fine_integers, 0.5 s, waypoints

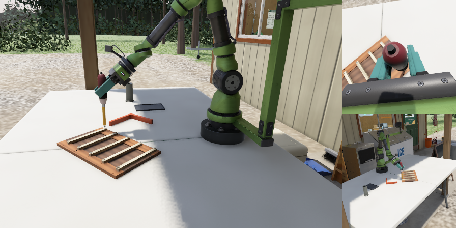R 452 -106 166, 76 8 -65, 10 -99 0, 35. Camera 393 787 382, -22 -92 -33, -97 22 2
45238,-10616,16618,-28091,-1438,-12983,3460

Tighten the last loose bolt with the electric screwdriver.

45214,-10607,15850,-28092,-1442,-12988,2492
